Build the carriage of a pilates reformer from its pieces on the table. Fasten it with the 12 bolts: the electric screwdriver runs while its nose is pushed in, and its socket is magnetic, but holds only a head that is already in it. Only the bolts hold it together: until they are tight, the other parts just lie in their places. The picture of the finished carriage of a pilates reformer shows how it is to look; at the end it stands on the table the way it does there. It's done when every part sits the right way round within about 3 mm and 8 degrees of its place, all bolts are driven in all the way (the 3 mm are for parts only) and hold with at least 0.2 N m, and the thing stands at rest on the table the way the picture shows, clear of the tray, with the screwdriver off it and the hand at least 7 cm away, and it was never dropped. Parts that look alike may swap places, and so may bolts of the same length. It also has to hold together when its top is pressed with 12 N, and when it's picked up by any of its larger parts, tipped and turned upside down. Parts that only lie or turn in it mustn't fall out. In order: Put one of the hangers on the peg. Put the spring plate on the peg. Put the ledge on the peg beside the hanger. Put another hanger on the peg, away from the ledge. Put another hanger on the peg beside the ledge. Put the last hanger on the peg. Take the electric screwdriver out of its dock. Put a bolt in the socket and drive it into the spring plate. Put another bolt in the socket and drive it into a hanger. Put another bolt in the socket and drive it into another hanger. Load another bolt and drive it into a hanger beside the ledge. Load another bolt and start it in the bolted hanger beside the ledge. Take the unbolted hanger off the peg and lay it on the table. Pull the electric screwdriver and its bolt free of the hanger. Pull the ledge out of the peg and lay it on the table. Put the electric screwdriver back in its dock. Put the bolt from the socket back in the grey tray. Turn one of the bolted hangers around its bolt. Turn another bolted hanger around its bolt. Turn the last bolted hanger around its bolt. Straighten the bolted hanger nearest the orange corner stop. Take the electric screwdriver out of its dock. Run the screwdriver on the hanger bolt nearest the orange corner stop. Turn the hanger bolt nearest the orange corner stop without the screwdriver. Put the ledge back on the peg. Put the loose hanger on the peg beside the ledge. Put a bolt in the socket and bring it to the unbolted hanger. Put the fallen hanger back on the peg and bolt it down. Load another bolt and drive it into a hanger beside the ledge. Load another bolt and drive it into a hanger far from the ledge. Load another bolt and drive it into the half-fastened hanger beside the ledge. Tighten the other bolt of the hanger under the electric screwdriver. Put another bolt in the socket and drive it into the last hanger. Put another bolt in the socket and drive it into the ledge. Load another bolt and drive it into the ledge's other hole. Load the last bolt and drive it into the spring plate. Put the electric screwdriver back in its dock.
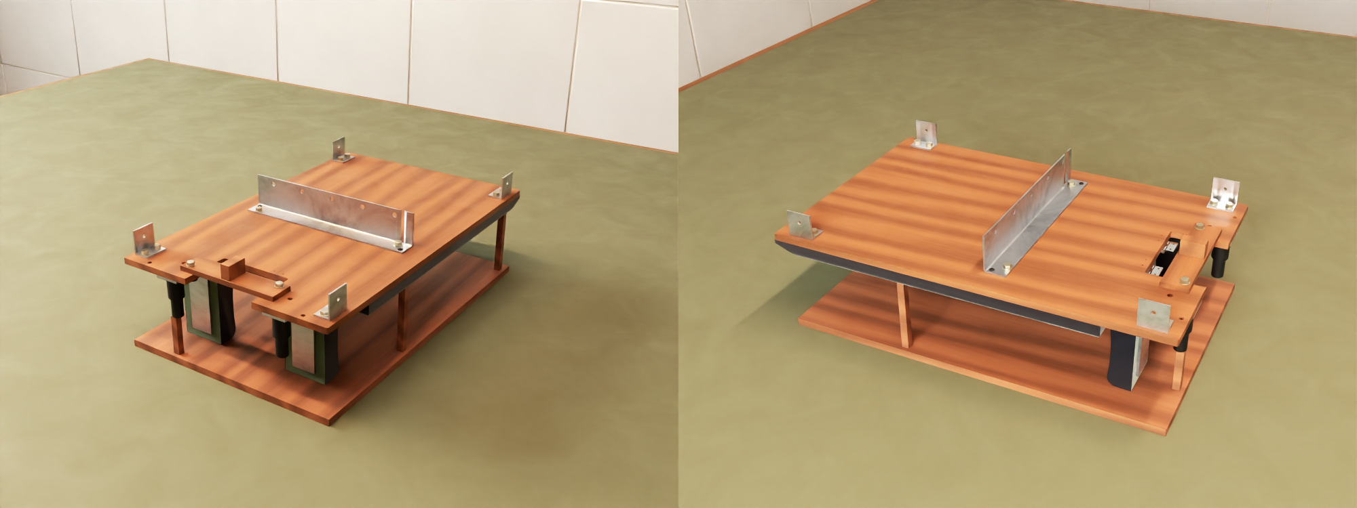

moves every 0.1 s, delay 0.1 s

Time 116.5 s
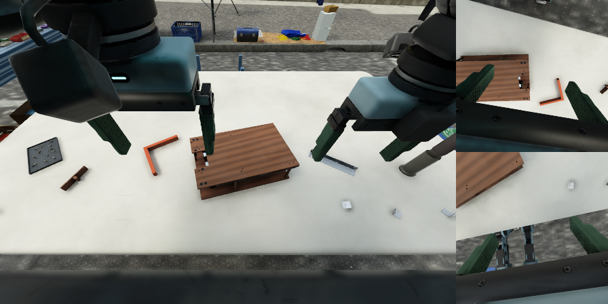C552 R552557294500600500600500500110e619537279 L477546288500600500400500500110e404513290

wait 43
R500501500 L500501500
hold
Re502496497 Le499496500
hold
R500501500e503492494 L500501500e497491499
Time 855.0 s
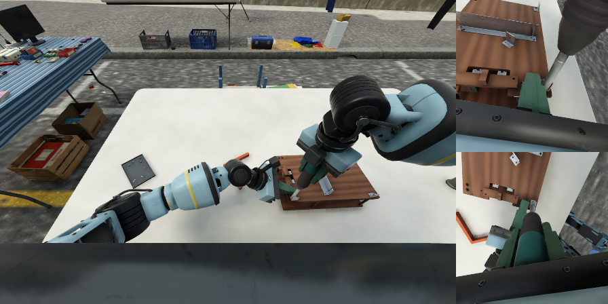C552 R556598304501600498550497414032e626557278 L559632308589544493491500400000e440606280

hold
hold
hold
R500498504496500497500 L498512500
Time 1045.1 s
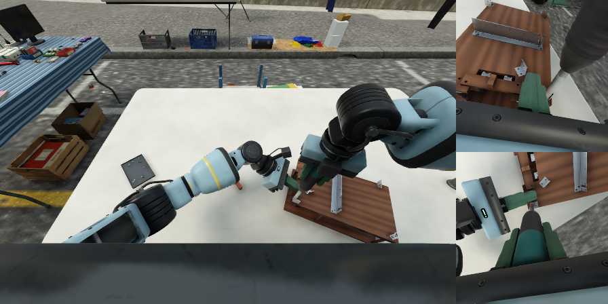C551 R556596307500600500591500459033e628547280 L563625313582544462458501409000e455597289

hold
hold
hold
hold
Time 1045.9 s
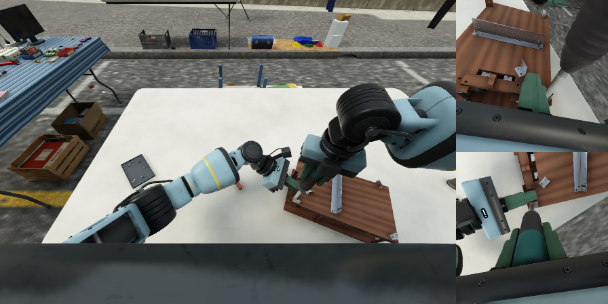C551 R556596307500600500591500459033e628547280 L563625313582544462458501409000e455597289

hold
hold
hold
hold
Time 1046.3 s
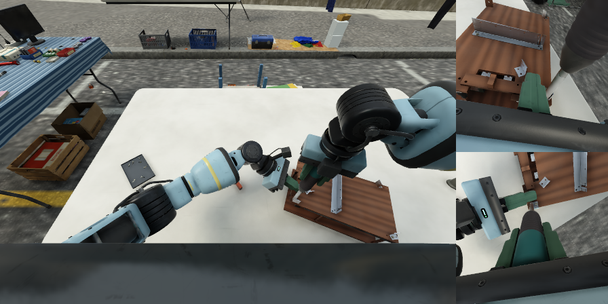C551 R556596307500600500591500459033e628547281 L563625313582544462458501409000e455597289

hold
hold
hold
hold
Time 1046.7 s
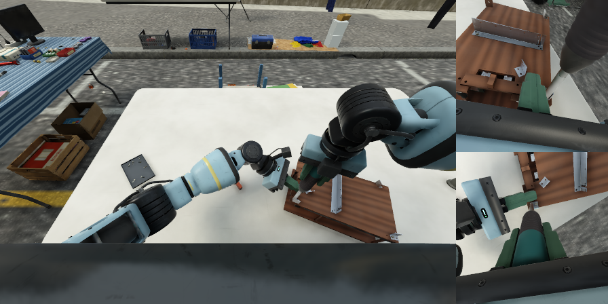C551 R556596307500600500591500459033e628547280 L563625313582544462458501409000e455597289

hold
hold
hold
hold
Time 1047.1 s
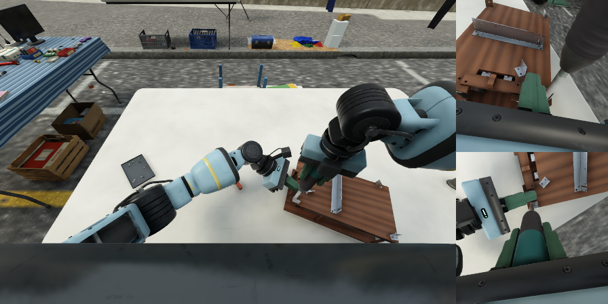C551 R556596307500600500591500459033e628547281 L563625313582544462458501409000e455597289

hold
hold
hold
hold
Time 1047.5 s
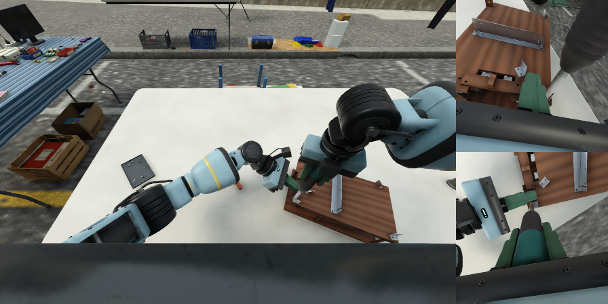C551 R556596307500600500591500459033e628547280 L563625313582544462458501409000e455597289

hold
hold
hold
hold
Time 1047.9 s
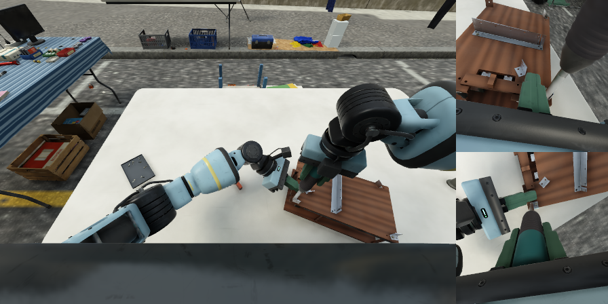C551 R556596307500600500591500459033e628547280 L563625313582544462458501409000e455597289

hold
hold
hold
hold
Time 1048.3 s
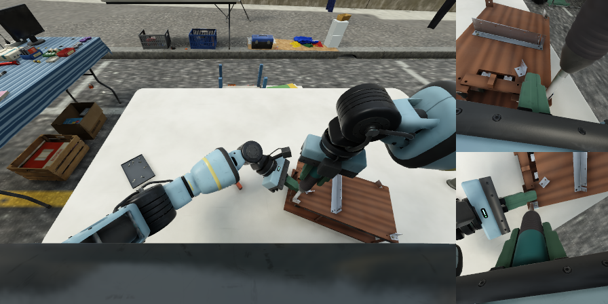C551 R556596307500600500591500459033e628547281 L563625313582544462458501409000e455597289

hold
hold
hold
hold
